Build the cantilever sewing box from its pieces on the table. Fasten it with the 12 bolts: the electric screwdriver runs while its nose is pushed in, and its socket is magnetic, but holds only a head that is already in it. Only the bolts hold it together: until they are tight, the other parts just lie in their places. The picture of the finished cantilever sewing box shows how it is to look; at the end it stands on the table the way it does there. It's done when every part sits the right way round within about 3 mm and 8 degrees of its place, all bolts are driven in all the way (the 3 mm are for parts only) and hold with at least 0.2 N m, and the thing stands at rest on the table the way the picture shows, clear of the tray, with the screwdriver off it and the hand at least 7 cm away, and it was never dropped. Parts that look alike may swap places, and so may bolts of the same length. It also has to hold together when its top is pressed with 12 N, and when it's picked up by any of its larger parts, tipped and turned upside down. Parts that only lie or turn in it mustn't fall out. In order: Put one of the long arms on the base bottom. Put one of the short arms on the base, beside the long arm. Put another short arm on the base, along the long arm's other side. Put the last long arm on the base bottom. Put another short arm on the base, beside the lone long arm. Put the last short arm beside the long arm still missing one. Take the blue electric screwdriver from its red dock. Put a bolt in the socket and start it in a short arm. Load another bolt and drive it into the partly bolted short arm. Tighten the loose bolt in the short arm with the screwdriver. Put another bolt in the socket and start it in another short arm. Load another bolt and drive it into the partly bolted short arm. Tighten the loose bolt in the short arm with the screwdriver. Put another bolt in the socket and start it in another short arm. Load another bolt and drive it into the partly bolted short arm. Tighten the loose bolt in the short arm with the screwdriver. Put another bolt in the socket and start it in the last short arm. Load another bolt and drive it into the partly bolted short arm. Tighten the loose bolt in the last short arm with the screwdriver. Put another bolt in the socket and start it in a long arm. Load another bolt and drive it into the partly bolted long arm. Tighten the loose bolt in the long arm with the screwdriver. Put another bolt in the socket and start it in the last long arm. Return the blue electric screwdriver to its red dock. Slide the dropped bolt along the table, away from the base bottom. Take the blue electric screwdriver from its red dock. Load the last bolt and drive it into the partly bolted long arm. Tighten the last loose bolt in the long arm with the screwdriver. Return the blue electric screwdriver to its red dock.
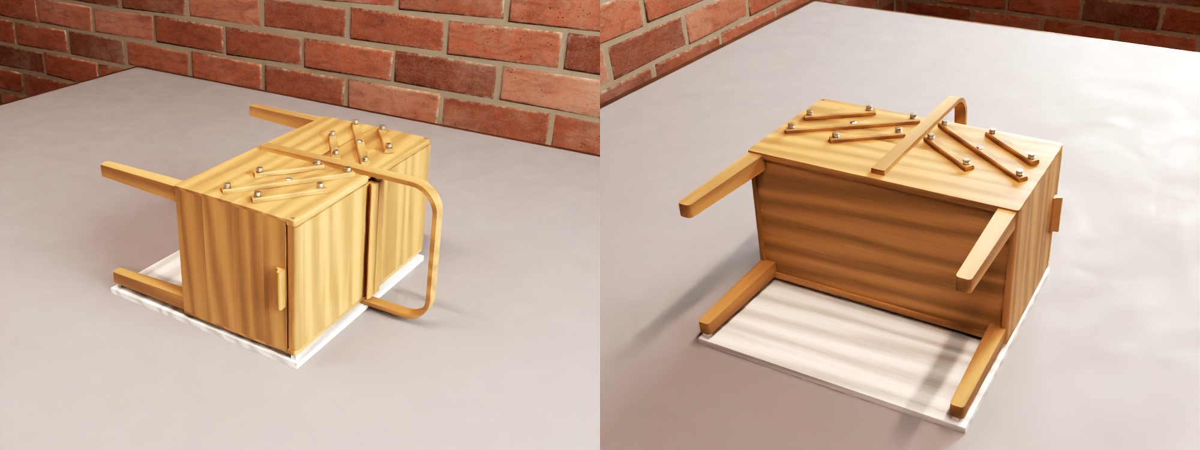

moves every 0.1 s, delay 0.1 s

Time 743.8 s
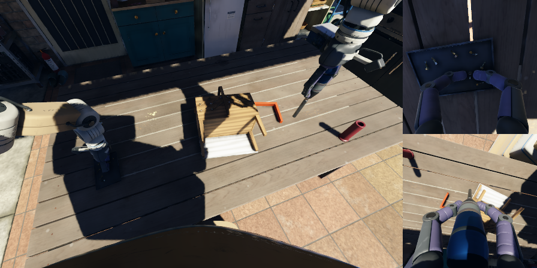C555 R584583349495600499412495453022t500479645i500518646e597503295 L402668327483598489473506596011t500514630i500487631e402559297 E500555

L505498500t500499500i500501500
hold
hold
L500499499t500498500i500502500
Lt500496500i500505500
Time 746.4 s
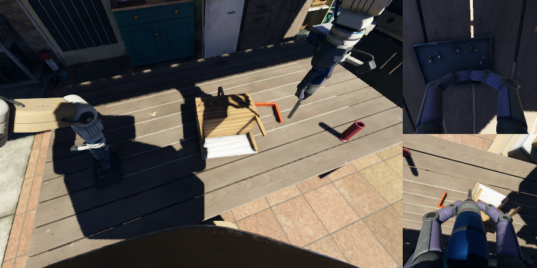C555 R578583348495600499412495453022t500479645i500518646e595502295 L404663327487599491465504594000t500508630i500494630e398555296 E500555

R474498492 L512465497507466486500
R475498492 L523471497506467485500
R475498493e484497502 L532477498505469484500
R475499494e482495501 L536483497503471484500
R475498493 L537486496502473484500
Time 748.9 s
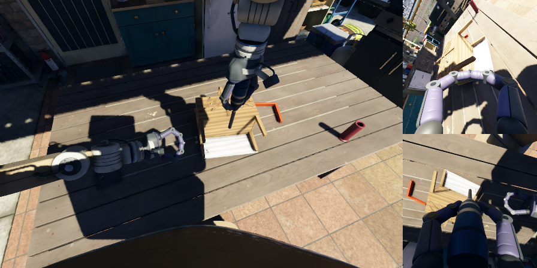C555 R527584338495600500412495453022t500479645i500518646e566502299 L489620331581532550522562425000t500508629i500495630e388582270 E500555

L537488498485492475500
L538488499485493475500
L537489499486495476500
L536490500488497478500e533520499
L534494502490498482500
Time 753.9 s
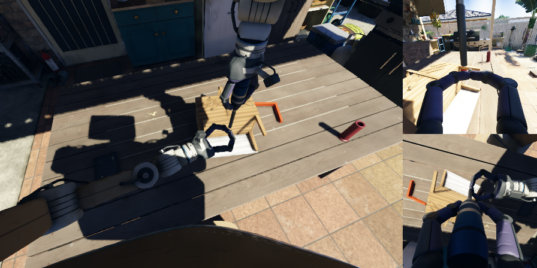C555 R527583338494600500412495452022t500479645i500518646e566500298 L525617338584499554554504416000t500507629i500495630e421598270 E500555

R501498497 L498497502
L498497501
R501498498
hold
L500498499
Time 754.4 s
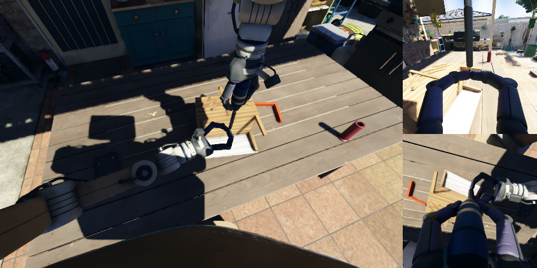C555 R527583337494600500412495452022t500479645i500518646e566499298 L525616339584499554554504416000t500507629i500495630e420598271 E500555

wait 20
Lt500496498i500505498
L500498499t500495497i500506497
L500497499
L500496499i500507496
L500495499
L500496499
L500497499
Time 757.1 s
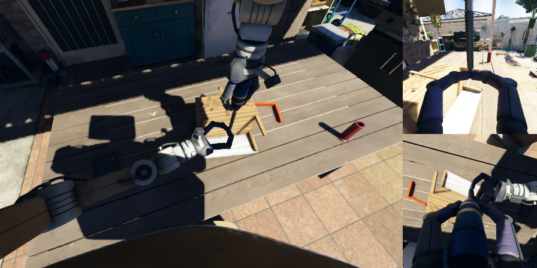C555 R527583337494600500412495453022t500479645i500518646e566499298 L524615339584499554554504416000t500507630i500495630e420598271 E500555

L500497499
hold
hold
L501498499
hold
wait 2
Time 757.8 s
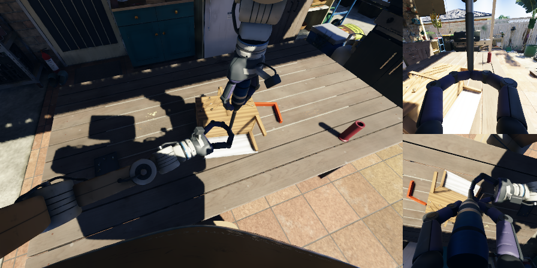C555 R527583337494600500412495453022t500479645i500518646e566499298 L525615339584499554554504416000t500507630i500495630e420598271 E500555

R501499499500486500500
R501499500500464500500
R500498500500450500500e493492494
R500498500500445500500
R500498500500445500500
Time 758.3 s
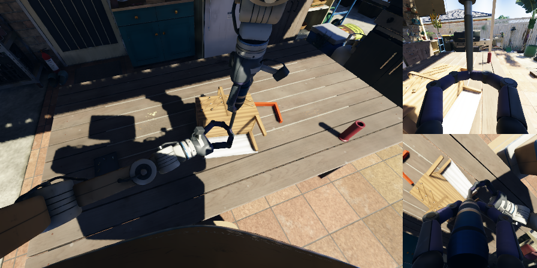C555 R526583338496600496457495410022t500479645i500518646e564496295 L525614339584499554554504416000t500507630i500495630e420597271 E500555

R500498501500445500500
R500498501500444500500 L500499499
R500498500500446501500e497500500
R500498499500473501500
R501498498500516501500
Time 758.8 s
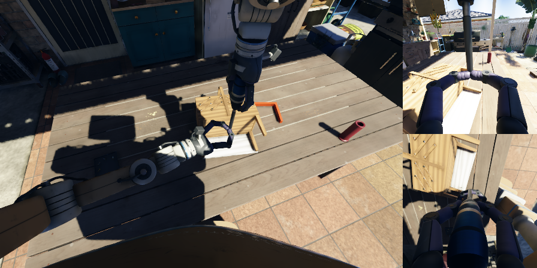C555 R524583337500600494540495409022t500479645i500518646e562494294 L525614340584499554554504416000t500507630i500495631e420597271 E500555

R501498497501545500500
R501498496500554500500
R501498496500556500500
R500498497500556500500
R500498497500555500500e500508505
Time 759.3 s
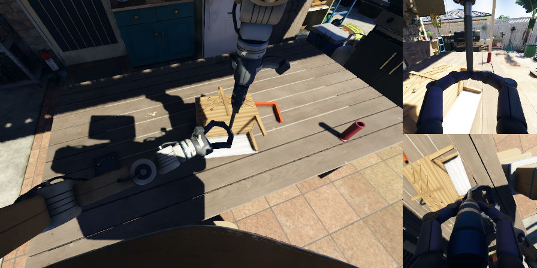C555 R526583338496600497461495408022t500479645i500518646e566498297 L524614339584499554554504416000t500507630i500494631e420597271 E500555

R499498497500554500500e499504503
R499498497500541500500e498501501
R500498497500520500500
hold
hold
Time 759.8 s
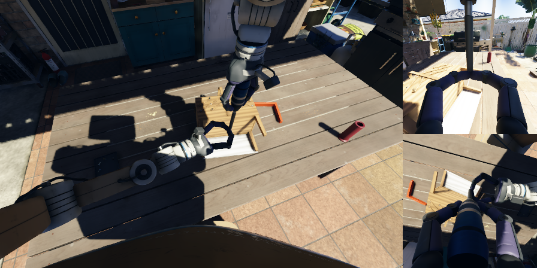C555 R527584337495600500412495453022t500479645i500518646e566500298 L525615339584499554554504416000t500507630i500494631e420598271 E500555

hold
Li500507496
L500498499t500496497i500506496
L501497499
Lt500496498
Li500505497
L500499499
L500501499
L500503499t500497498
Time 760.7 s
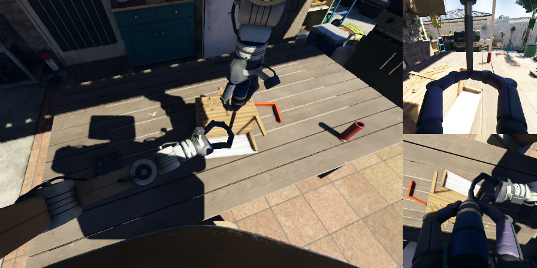C555 R527584337495600500412495452022t500479645i500518646e566500298 L525615339584499554554504416000t500507630i500494631e420598271 E500555

L500505499
L500507499499500500500
L500507499
L500506499
L500503499i500505497
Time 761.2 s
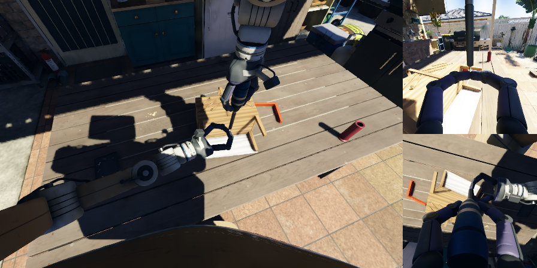C555 R527584337495600500412495452022t500479645i500518646e566500298 L525618340584500554554503416000t500507629i500495630e421598271 E500555

hold
hold
hold
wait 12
L498499497
L492500494
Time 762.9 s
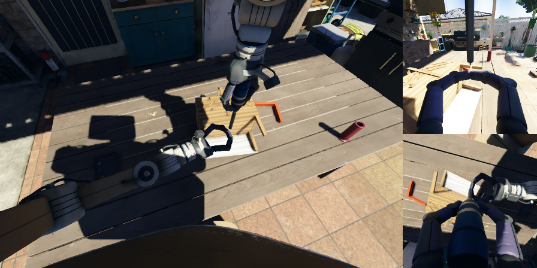C555 R527584337495600500412495452022t500479645i500518646e566500298 L525619340584500554554503416000t500507629i500495630e422598270 E500555

L484501490e483500497
L472503485502500502500
L462505484504500506500
L456507487507501514500
L454507493509502520500t500498499i500504498
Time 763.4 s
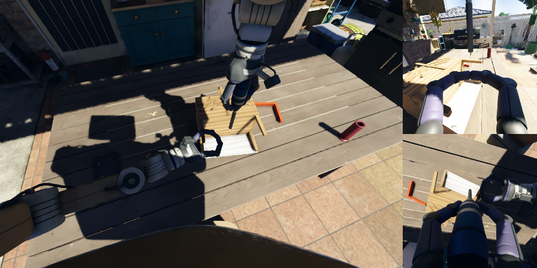C555 R527583337495600500412495452022t500479645i500518646e566500298 L511621334584503554554509416000t500507629i500495630e405596266 E500555

L452506497512504525500t500497499
L452506499512505526500e459467508
L452507500512507527500i500505497
L452507501512508528500
L452506501512510528500t500499499i500502498
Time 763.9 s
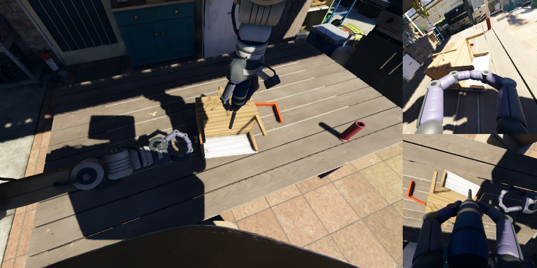C555 R527584337495600500412495452022t500479645i500518646e566500298 L486625333580530551534547419000t500506630i500495631e384580268 E500555

L452505502511512528500t500502500i500498500
L453506502510513527500t500504500i500495500
L453507501509515527500
L453507499508516526500
L452507499507517525500t500501500i500498500e491473506
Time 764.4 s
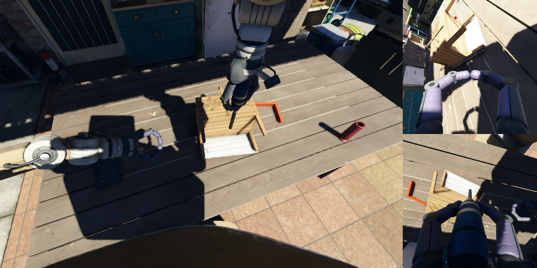C555 R527584337495600500412495452022t500479645i500518646e567500298 L462628334570558543488568428002t500510630i500491631e374564269 E500555

L451507500507518526500
L452506501505519525500
L455506501504520524500
L455505502503522524500t500501500i500499500
L454506502501523523500
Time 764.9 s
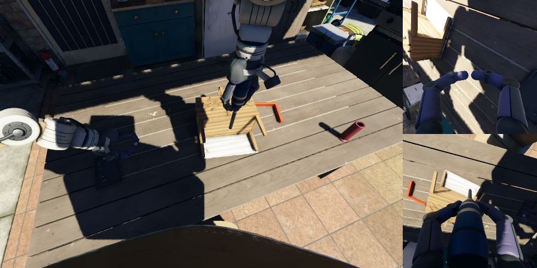C555 R527584337495600500412495452022t500479645i500518646e567500298 L440632333554578531442561445004t500511630i500490631e372555270 E500555

L454507502500523522500
L453508501499523522500
L453509501498524521500t500501500i500499500
L454510501497525520500e515491522
L455513501495524519500
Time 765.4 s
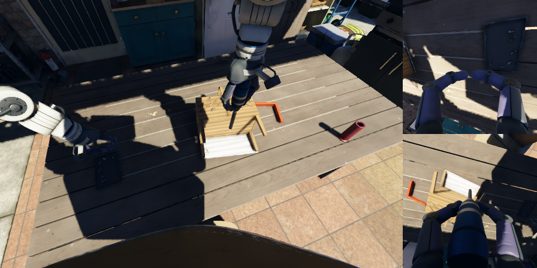C555 R527584337495600500412495452022t500479645i500518646e567500298 L416638333530594514408532478006t500512630i500489631e374550276 E500555

L460520502495522516500
L467528501495519514500
L478533500496513510500
L489533499498507506500
L496528499500504503500
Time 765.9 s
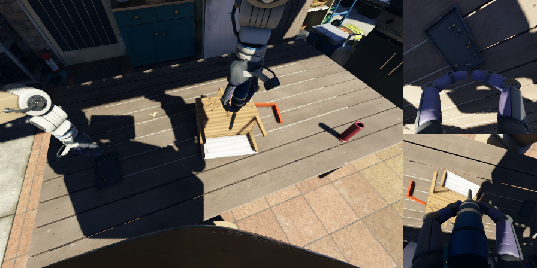C555 R527585337495600500412495452022t500479645i500518646e567501298 L397653332508600499401508511008t500512630i500488631e383553286 E500555

L500518500
L501508500
hold
hold
hold
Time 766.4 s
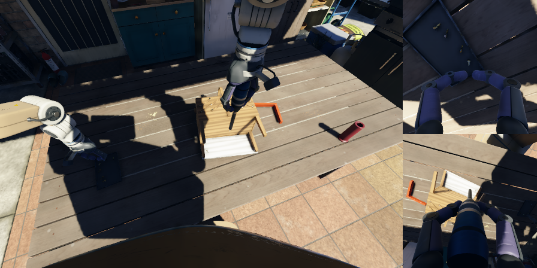C555 R527585337495600500412495452022t500479645i500518646e567501298 L395662332505600498401505515008t500512630i500488631e388558288 E500555

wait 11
L501499498499500501500
L502502497497502503500
L503506495494505504500
L503508495492507505500
L502509494491507505500
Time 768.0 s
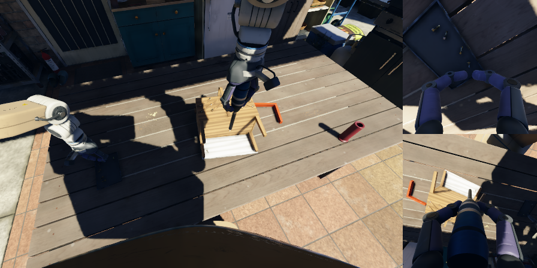C555 R527584337495600500412495452022t500479645i500518646e567501298 L395664331502600494402503518008t500512630i500488631e392560291 E500555

L501509493492506505500
L502506495494505504500
L503500498497503503500
hold
hold
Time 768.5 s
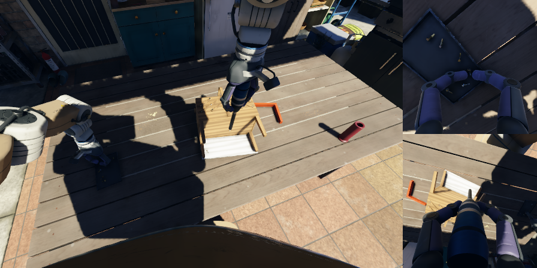C555 R527585337495600500412495452022t500479645i500518646e567500298 L395669330494598482404499527008t500512630i500488631e411567297 E500555

hold
hold
L501498496
L501499495501501500500
L501500495
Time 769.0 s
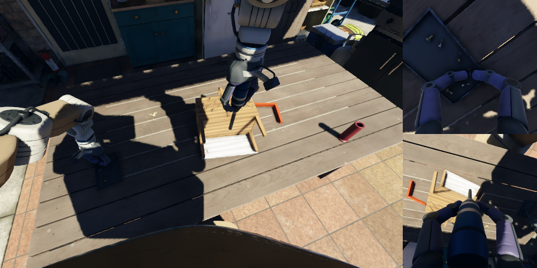C555 R527585337495600500412495452022t500479645i500518646e567500298 L395669329493598482404499527008t500512630i500488631e412567297 E500555

L500499496
L500500496
L502497497
L502496497
hold
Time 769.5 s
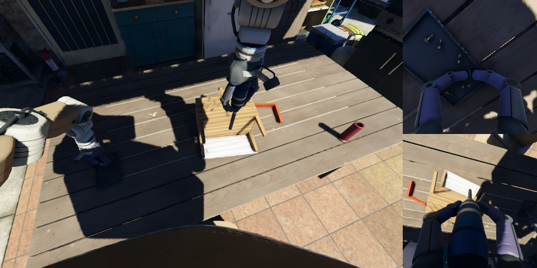C555 R527585337495600500412495452022t500479645i500518646e567501298 L395669329493598482404499528007t500512630i500488630e411568296 E500555

hold
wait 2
Lt500495500i500505500
L501497496
Li500505500
Lt500496500i500505500
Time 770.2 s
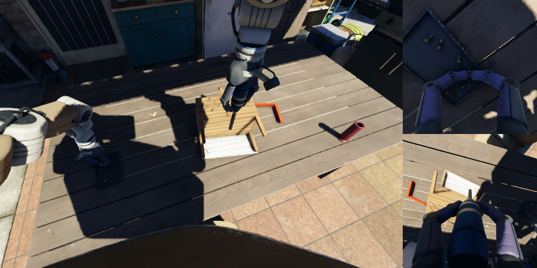C555 R527585337495600500412495452022t500479645i500518646e567501298 L395669329494598482404499528000t500508630i500492631e410567296 E500555

Lt500500499i500502499
Lt500498498i500505497
hold
Lt500497498
hold
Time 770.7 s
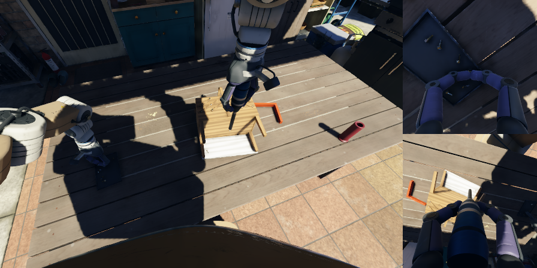C555 R527585337495600500412495452022t500479645i500518646e567501298 L395669329493598482404499528000t500508630i500494630e410567296 E500555

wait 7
R503498499 L501495496
R510500502 L501490497
R518502505 L501484496501498499500
R527504509 L502476496505492497500
R533505511 L504467496509485495500
